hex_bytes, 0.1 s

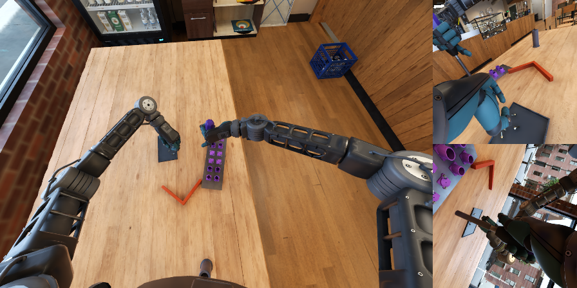R -60 515 315, -67 30 68, -70 4 -71, 0, tips 66 95 79, 21 30 72, 5 27 64, -12 29 63. L -216 660 273, -7 96 -27, -88 7 46, 3, tips 17 -34 107, 18 -60 108, 7 -43 74, -10 -41 66. Base. Head 7 66. Camera 710, 0 91 41, 100 0 0

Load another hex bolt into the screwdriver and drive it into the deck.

800800800800800800FFF8008008008008008008008008008008008007E37F683D7A67AA917F84800800800800800800800800800800800800800800800800800
